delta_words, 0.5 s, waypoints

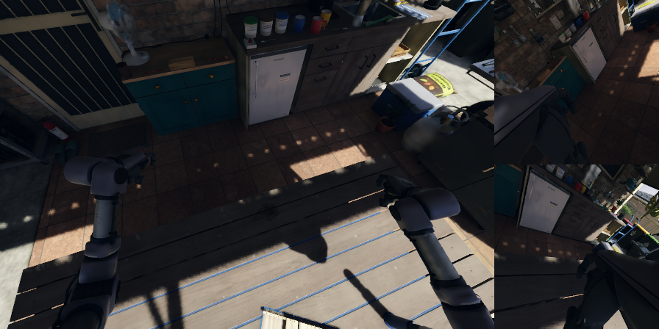R 516 655 246, -1 100 -1, 35 1 94, 30, tips 15 16 108, 24 77 110, 5 44 74, -11 40 66, -27 38 60. L -386 607 318, 0 100 0, -17 0 -99, 30, tips 16 -16 108, 24 -78 109, 5 -43 74, -11 -40 66, -27 -38 59. Base. Head 0 60. Camera 1595, 0 87 50, 100 0 0

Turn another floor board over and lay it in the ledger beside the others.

R right 136 down 52 near 73 cw 32 open 1t500501500i499499500m500499500r500500500l500500500 L right 0 tipaway 0 open 1t500500500i500500500m500500499r500500500l500500500 B500500500
